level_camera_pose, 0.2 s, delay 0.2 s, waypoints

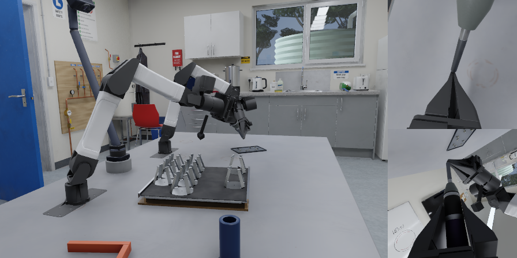R 142 161 1154, 73 25 64, -60 -22 77, 33. L 209 247 1240, 17 80 -58, -89 37 26, 1. Camera 344, 0 16 99, 100 3 0
R536540538573525564440478577033 L552562560517580442411537526001

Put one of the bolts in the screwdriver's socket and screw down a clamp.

R536540538573525564440478577023 L553561560517580442411537526000
